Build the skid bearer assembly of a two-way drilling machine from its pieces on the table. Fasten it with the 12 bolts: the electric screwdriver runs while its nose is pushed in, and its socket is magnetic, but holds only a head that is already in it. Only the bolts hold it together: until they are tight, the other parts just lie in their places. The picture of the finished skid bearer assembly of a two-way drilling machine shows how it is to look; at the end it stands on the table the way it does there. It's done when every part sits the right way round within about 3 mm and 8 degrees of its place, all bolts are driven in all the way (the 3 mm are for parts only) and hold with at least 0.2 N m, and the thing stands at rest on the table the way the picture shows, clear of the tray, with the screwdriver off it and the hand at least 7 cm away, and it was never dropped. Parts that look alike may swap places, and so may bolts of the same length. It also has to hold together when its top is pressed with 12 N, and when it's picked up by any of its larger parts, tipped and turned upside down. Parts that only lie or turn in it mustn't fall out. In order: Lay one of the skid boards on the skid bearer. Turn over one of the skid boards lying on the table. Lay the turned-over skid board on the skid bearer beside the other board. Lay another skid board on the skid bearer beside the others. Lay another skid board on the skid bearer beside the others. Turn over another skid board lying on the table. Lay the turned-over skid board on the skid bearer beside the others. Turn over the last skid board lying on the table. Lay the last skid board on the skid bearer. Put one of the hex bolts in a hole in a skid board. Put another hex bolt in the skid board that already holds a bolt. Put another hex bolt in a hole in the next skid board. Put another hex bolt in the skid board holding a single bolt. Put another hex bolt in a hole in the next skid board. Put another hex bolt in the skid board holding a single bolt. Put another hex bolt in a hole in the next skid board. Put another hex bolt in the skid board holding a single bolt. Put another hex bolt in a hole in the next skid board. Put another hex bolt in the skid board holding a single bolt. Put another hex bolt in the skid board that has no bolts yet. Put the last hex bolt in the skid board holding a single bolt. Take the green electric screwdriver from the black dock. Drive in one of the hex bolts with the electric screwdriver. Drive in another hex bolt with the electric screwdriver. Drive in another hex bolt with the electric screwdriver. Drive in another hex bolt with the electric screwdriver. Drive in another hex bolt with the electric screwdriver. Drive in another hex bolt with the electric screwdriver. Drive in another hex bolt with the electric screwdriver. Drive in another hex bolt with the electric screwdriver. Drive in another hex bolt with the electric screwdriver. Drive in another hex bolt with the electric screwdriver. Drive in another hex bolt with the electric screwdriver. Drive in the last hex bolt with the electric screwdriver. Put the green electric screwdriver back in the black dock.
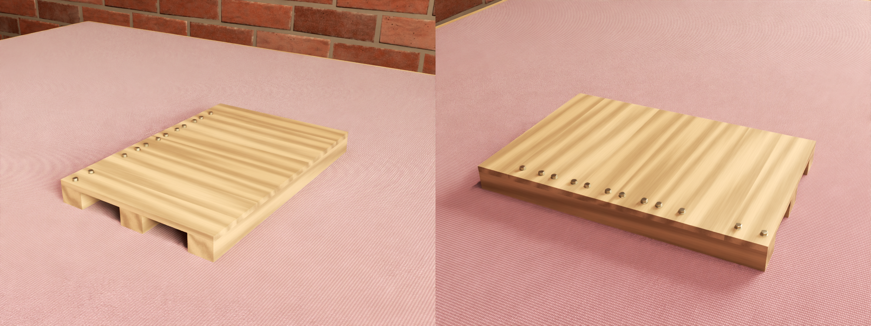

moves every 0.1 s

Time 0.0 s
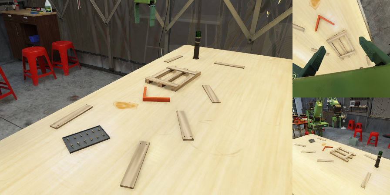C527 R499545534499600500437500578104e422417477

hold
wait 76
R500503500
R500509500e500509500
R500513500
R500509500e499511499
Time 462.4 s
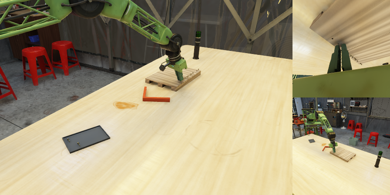C527 R551621532531593521445500584006e445512461

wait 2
R500503500
hold
R500504500
hold
R500501500500500500500
hold
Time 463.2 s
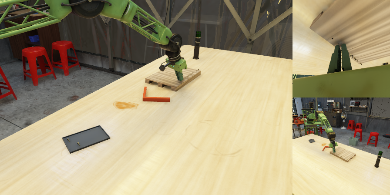C527 R551621532532593521445500584006e445511461

hold
hold
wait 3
R501500500
hold
hold
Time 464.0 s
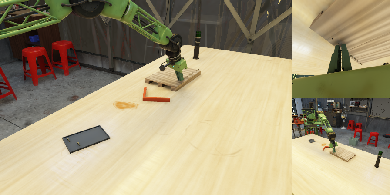C527 R551622532532593521445500584006e445512461

R500500500
hold
R500501500
hold
hold
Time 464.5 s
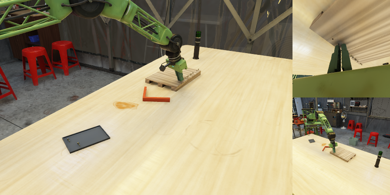C527 R551622532532593521445500584006e445512461

hold
hold
R500501500
hold
R500501500
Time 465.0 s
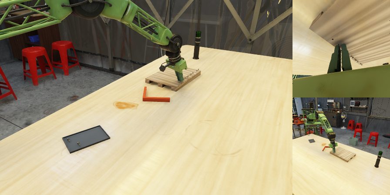C527 R551622532532593521445500584006e445512461

R500501500
hold
R500502500
R500502500
R500503500
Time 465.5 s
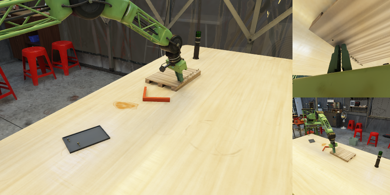C527 R551623532532593521445500584006e445513461

R500503500
R500504500
R500505500
R500500500
hold
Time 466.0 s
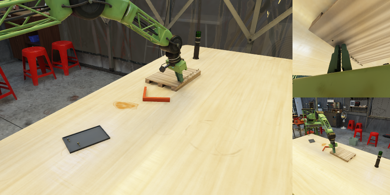C527 R551623532532593521445500584006e445513461

hold
hold
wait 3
R500500500500500500514
R500500500500500500506
hold
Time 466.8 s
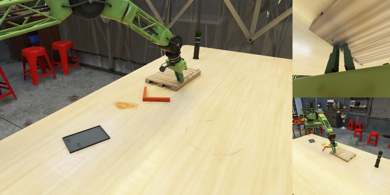C527 R551623532532593521445500584016e445512461

hold
hold
hold
hold
R500500500
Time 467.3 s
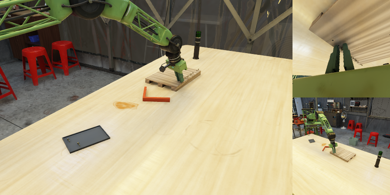C527 R551623532532593521445500584012e445513461

R500498500
R498489498499499500500
R495479495498499501500
R484479482493497501500
R472489468487495502500
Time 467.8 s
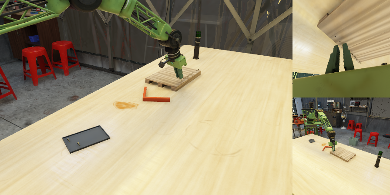C527 R548617529530594517444503582012e443504460

R464493460484493503500
R463495458483493503500
R463496457482493503500
R463496457482493503500
R463497457482493503500
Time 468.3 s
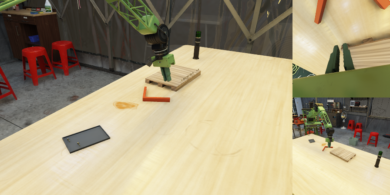C527 R528613507526596492433524570012e436484458

R463498457482492503500
R463498458483491502500
R464499457483491502500
R464499458483491503500
R464500458483491503500
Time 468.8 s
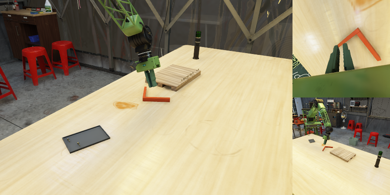C527 R509612485525591468422539548012e429470457

R464499458483490503500
R464499458483489503500
R464498458483489503500
R463497459484489503500
R464497460484488504500
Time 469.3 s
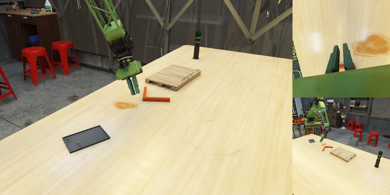C527 R490611463530580448413545519012e423462458

R464497460484488504500
R465498459485488504500
R465498459485487505500
R466498460486487505500
R465499461486487505500
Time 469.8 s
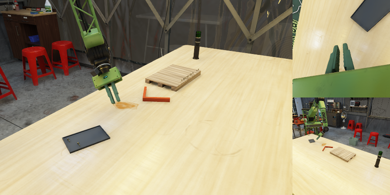C527 R473609444537569438409539489012e418457459

R465502462487486506500
R465505463487486508500
R465508463488487509500
R466512463489487509500
R468513464489487509500
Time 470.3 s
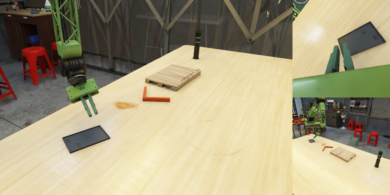C527 R455611424546560434412522458012e418460461

R469513466489488509500
R473513471491489508500
R477513476493491507500
R486515485495495504500
R494517494
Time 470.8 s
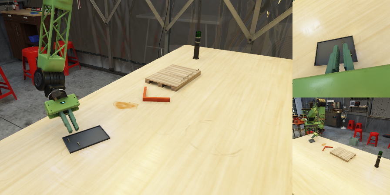C527 R440618409551556435421501439012e423471465

R498512499
R500504500
hold
hold
hold
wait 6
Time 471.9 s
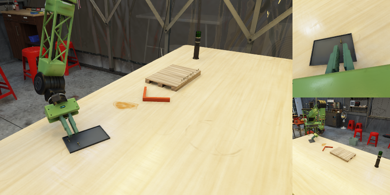C527 R440622408551556434421500439012e425475466

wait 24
R501500499
R502501498
R503501496
R504501496
R504501496
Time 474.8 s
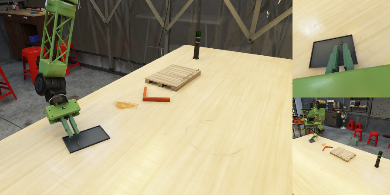C527 R441623407551556434421500439012e426475464

R504501496
R504501495
R503501495
R503501496
R503501496
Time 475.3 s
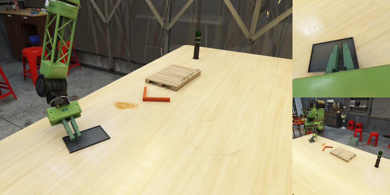C527 R443623404551556434421500439012e429476462

R504501496
R504501496
R504501496
R503501495
R503502496
